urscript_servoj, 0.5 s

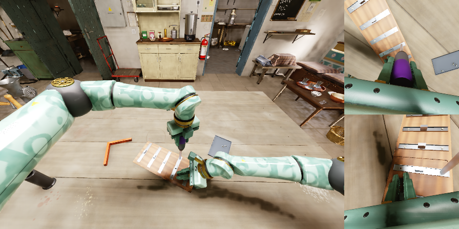R joints 64 44 -100 115 -127 31 -21, 357 -28 784, 6 71 -70, 100 -7 0, 10. L joints 100 7 -99 92 -119 98 -99, 442 -31 930, 0 0 -100, 43 -90 0, 33. Torso joints 299. Base. Camera 163 2 1340, 73 2 -68, 2 -100 0
servoj([1.1240, 0.7595, -1.7430, 1.9985, -2.2113, 0.5455, -0.3660]) # right
rq_move(232) # right
servoj([1.7427, 0.1209, -1.7208, 1.6039, -2.0744, 1.7046, -1.7344]) # left
rq_move(178) # left
set_torso([0.299])
set_base([0.000, 0.000, 0.0000])

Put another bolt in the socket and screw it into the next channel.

servoj([1.1218, 0.7549, -1.7458, 1.9906, -2.2167, 0.5506, -0.3646]) # right
servoj([1.7479, 0.1224, -1.7172, 1.6044, -2.0684, 1.7075, -1.7380]) # left
rq_move(201) # left
